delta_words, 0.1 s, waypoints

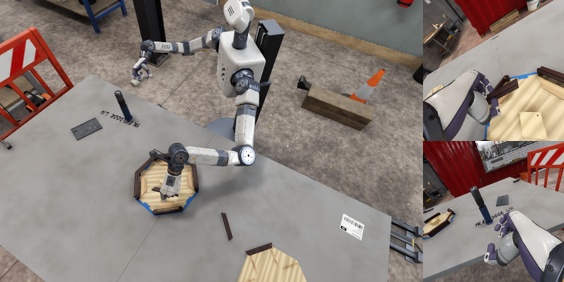R -368 919 1015, 38 58 -72, -87 -4 -49, 20, tips 17 22 106, 17 71 107, 7 43 74, -10 40 66, -21 39 59. L -151 945 326, -9 100 3, 24 -1 97, 7, tips 18 -31 106, 18 -62 107, 7 -45 63, -10 -43 56, -22 -42 51. Base. Camera 1048, 4 84 54, 100 -5 0

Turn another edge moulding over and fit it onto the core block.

R right 0 open 1t500500501i500500500m500500499r500500500l500499499 L right 4 down 17 near 30 ccw 9 tipleft 1 close 7t500497498i501505498m500500500r501501500l500500500
